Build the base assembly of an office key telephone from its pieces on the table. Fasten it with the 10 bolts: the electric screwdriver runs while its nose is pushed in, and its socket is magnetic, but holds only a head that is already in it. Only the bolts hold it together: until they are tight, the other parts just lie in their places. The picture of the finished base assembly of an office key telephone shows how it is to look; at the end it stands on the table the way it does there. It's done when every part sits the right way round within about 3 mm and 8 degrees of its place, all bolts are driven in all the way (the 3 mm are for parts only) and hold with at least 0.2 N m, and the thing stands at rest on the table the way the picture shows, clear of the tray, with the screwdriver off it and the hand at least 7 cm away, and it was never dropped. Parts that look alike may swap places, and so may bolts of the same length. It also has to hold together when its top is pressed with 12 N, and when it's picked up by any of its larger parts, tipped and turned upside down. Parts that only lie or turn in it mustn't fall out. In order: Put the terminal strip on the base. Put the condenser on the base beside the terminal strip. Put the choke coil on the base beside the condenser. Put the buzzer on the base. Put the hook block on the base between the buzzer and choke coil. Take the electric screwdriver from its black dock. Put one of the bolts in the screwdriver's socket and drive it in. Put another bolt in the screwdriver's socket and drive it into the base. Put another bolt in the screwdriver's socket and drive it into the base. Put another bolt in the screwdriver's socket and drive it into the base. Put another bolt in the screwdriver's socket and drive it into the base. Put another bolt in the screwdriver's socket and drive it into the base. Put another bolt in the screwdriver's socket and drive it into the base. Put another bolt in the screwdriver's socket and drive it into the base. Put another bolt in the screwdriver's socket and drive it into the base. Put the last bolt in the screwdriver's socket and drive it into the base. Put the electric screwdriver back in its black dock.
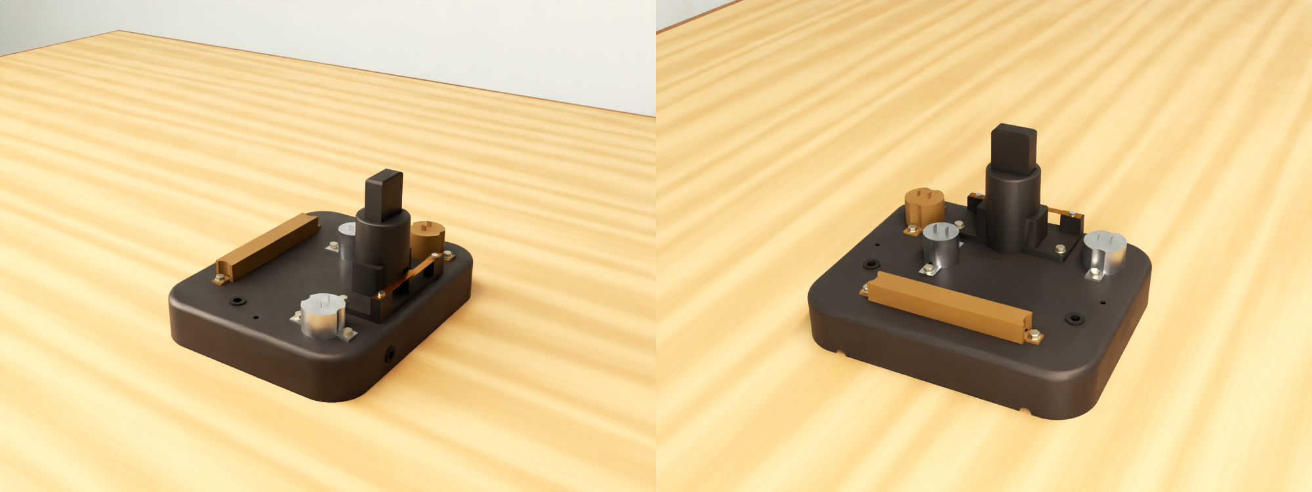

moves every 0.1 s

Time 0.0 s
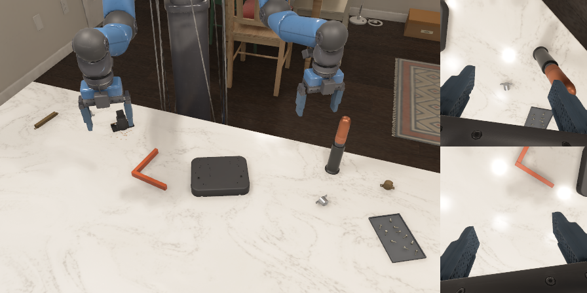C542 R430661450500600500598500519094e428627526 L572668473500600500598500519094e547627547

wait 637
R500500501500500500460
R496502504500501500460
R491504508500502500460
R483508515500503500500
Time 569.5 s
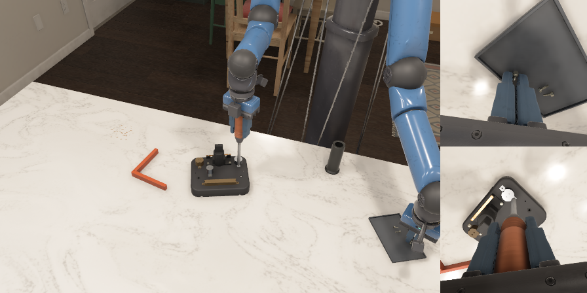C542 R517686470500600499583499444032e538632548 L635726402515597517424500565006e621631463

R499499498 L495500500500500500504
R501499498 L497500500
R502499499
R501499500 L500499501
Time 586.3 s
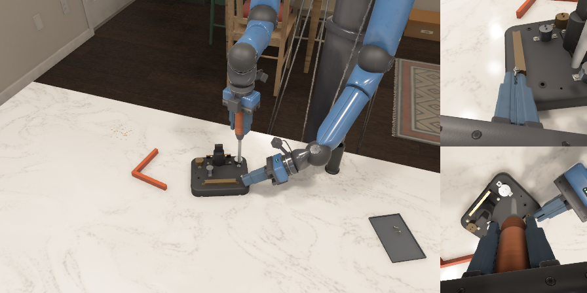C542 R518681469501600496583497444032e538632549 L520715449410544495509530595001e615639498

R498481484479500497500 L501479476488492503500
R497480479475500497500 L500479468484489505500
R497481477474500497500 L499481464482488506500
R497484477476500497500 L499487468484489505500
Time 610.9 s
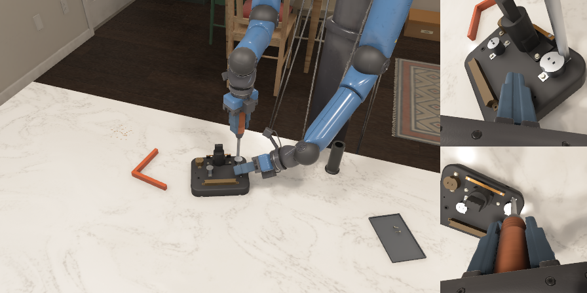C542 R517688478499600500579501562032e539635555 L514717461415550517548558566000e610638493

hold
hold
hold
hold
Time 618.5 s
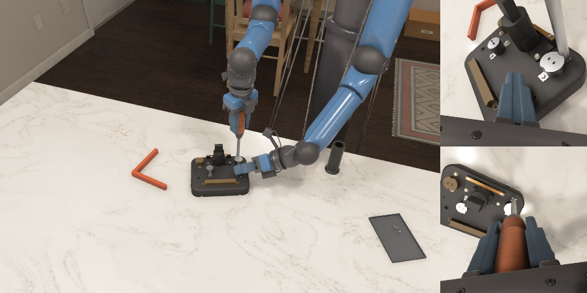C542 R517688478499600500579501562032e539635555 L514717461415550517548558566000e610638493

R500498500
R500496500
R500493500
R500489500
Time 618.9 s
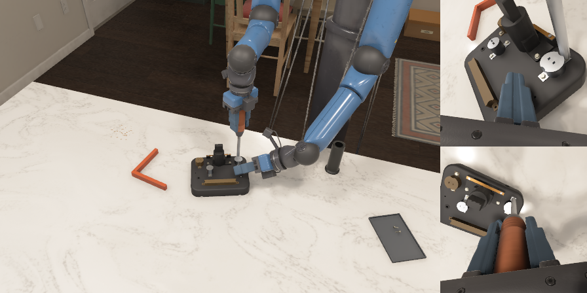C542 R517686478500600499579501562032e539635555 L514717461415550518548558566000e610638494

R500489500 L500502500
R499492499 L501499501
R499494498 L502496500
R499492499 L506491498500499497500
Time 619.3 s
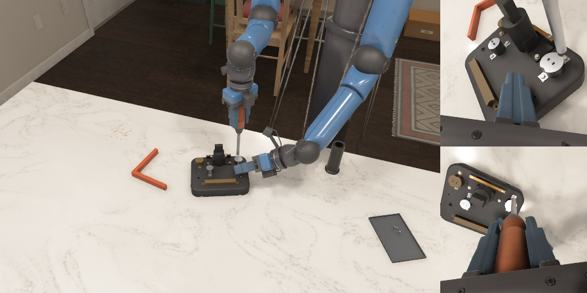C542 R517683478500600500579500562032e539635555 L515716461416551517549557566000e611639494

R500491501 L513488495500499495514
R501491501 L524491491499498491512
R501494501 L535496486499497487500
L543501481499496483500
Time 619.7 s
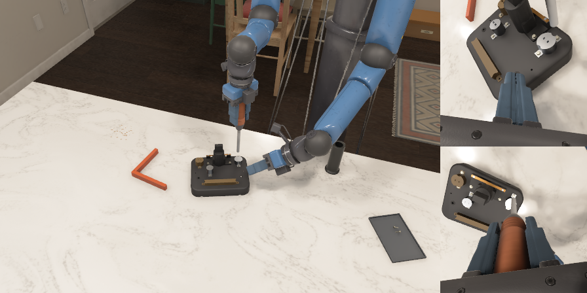C542 R517680478500600499579501562032e539634554 L527713456425564514555550567007e618639501

R500499500 L548505478499496481500
L550507478498495480500
L550507479498494480500
L551506480498494480500
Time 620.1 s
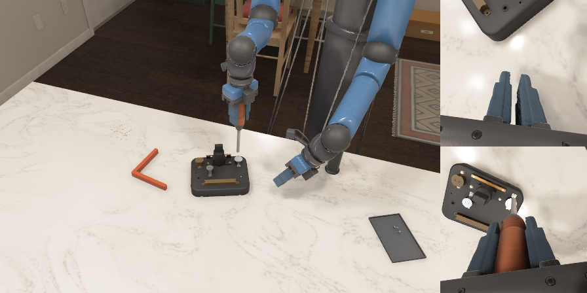C542 R517680478500600500579500562032e539634554 L549715446446584506561535571012e621639505

L551504479497495480500
L551502479497494480500
L551502479496494480500
L552502480496494480500
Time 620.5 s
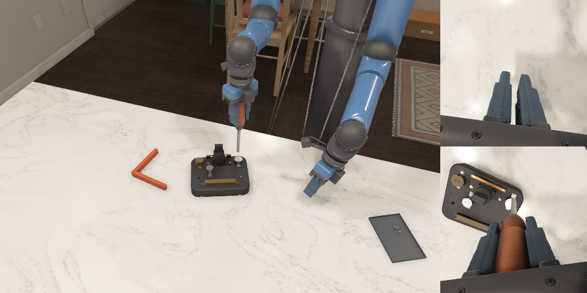C542 R517680478500600500579500562032e539634554 L571716437472596498563520575012e621639507

L552502481496494480500
L552502480495494480500
L552501478494493480500
L553501477494493480500
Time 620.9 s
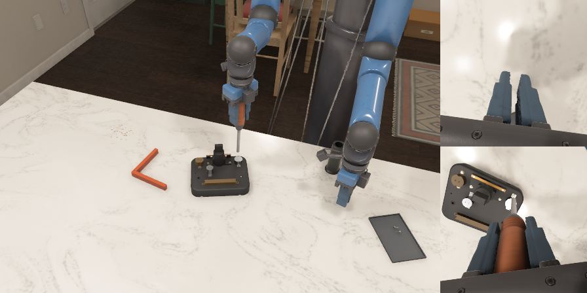C542 R517680478500600500579500562032e539634554 L594717427501599489559509580012e620639507

L553501476494494481500
L552500476493494481500
L551500478493494481500
L549501480493494482500
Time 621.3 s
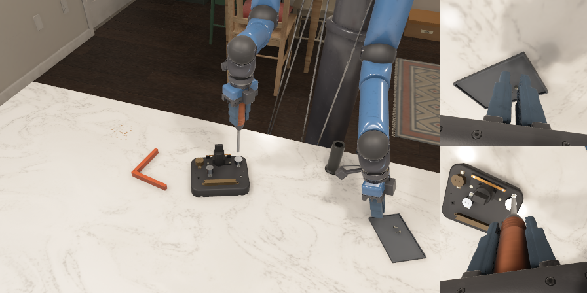C542 R517680478500600500579500562032e539634554 L616717417529594480552502585012e618639503

L543502482494495485500
L532506487495497488500
L521509491496498492500
L510509496
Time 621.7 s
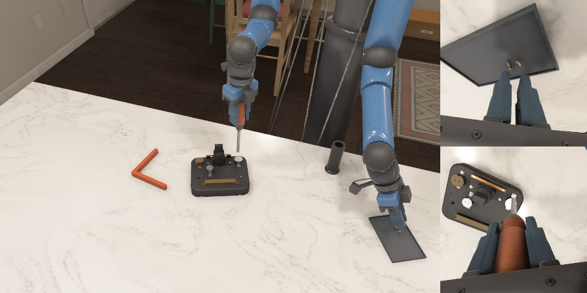C542 R517680478500600500579500562032e539634554 L628719412543587476548500588012e617639499

L503507499
L500504500500500499500
hold
hold
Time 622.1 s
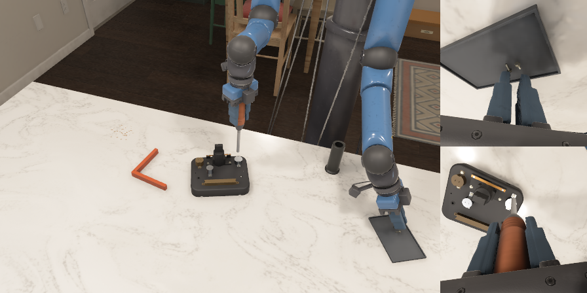C542 R517680478500600500579500562032e539634554 L629721412544586476548500588012e617639498

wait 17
L500502501
L500504501
L499506501
L499507502
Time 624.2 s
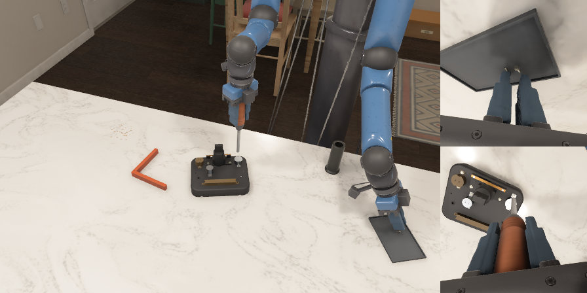C542 R517680478500600500579500562032e539634554 L629723412544586476548500588012e617639497

L500506501
L501505501
L501503500
hold
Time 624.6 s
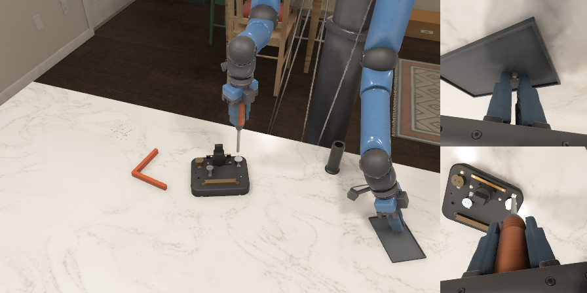C542 R517680478500600500579500562032e539634554 L629725412544586476548500588012e617639496

L500501500
L500501501500500500495
hold
hold
hold
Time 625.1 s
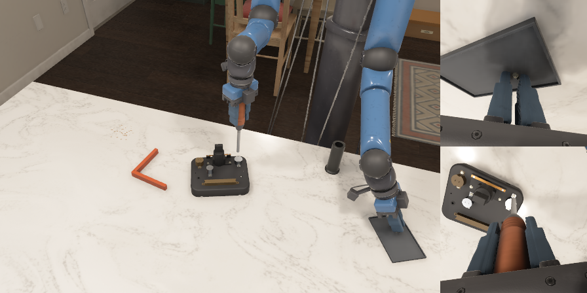C542 R517680478500600500579500562032e539634554 L629725412544586476548500588011e617639496

hold
hold
L500501502
L500501504500500500497
L500501505
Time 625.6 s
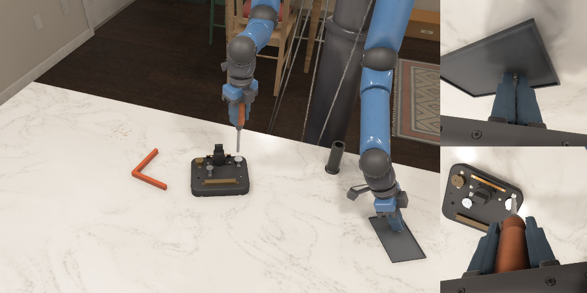C542 R517680478500600500579500562032e539634554 L629725413544586475548500588006e617639497

L501501506
L501501504501500500515
L501501502501500500506
hold
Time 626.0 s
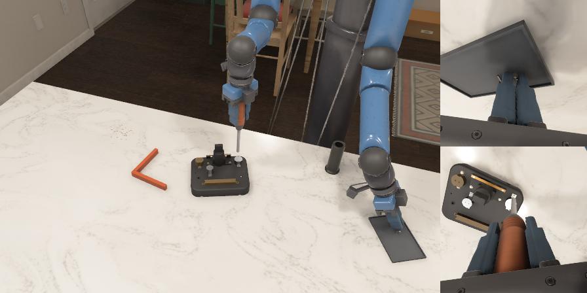C542 R517680478500600499579500562032e539634554 L629725414545586476548499588012e617639498

hold
L500500499
L500497499
L501492500
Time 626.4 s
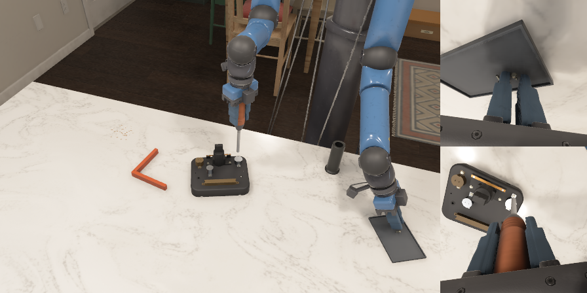C542 R517680478500600500579500562032e539634554 L629725414544586476548499588012e617639499

L501488500
L501487501
L501490500
L501494499
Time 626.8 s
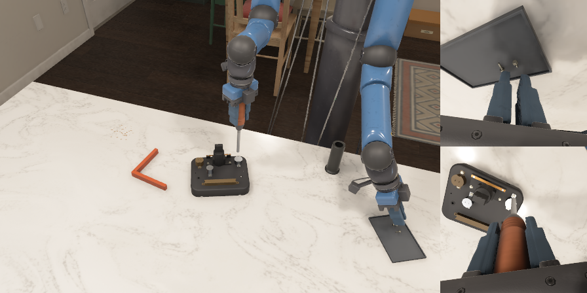C542 R517680478500600500579500562032e539634554 L629721414544586476548499588012e618639501

L500497499
hold
hold
hold
hold
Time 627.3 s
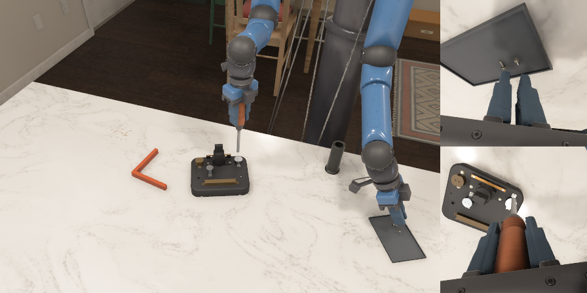C542 R517680478500600500579500562032e539634554 L629720414544586476548499588012e618639501

hold
hold
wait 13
R500498499 L500500500500501500496
R500496495496500499500 L500500500502505500500
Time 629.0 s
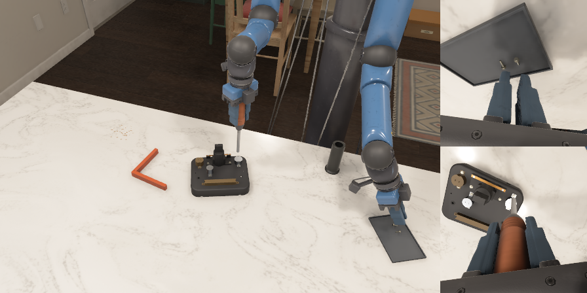C542 R517680478500600500579500562032e539634554 L629720414544586476549499587012e618639501

R500493489491500498500 L500499500506510500500
R500489480484500498500 L499499500511518500504
R499485471478500497500 L498499499514526500500
R499482464473500496500 L498499498517532500500
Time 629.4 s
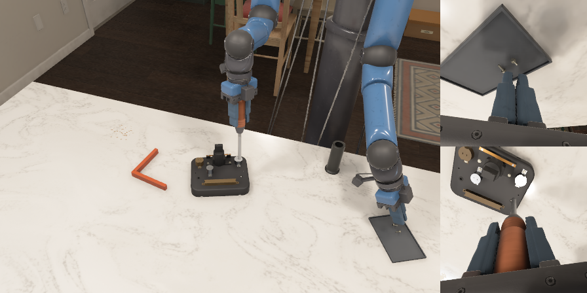C542 R517677471502598482579509561032e539635557 L629720414540589478566489575006e618639501

R499481461471500496500 L498499497518536500500
R500484466475500497500 L498499497517539501500
R501490474481500498500 L497500498516540502500
R501496483488500499500 L497499497515540502500
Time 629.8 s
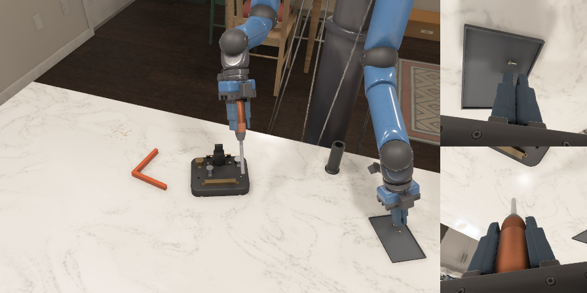C542 R516670455507583444580529553032e539636561 L627719413526595484596476516006e617639498

R501500491494500499500 L498499497513540502500
R501500496 L497499498512540503500
L497498499511541504500
L497498498509541505500
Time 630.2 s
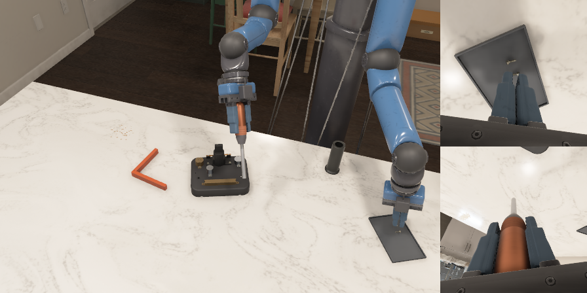C542 R517670452508580440580531552032e539636561 L626719412514599490587483454006e618639494

L498498499508541505500
L498498498506542505500
L498498497505541506500
L498500498504539506500
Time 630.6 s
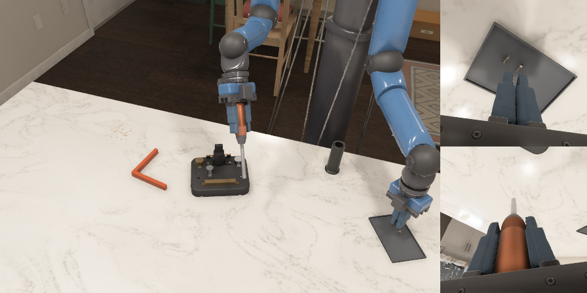C542 R517670452508580440580531552032e539636561 L625718411502600495551495414006e619638490

L499502499503535506500
L499506499501526505500
L499509499500517503500
L500508500500509502500
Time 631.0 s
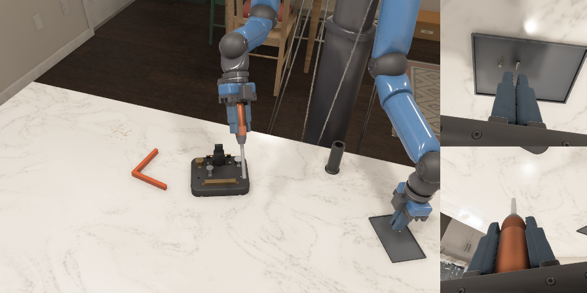C542 R517670452508580440580531552032e539636561 L625721410492600500505501400006e620638485

L500506500
L500503500
hold
hold
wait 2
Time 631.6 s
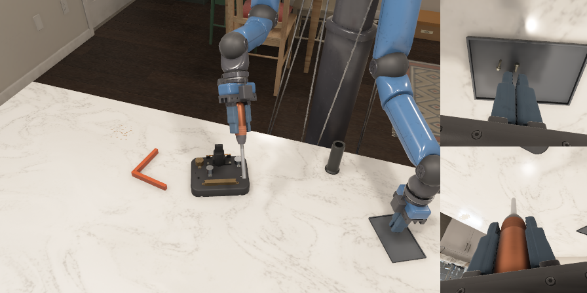C542 R517670452508580440580531552032e539636561 L625723410492600500503501400006e620637484

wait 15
L500501500
L500503500
L500504500
L500505500
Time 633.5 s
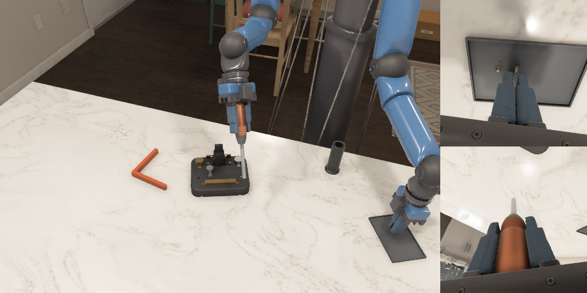C542 R517670452508580440580531552032e539636561 L625723410492600501503501400006e620637484

L500506500
L500505500
L500504500
L500503500
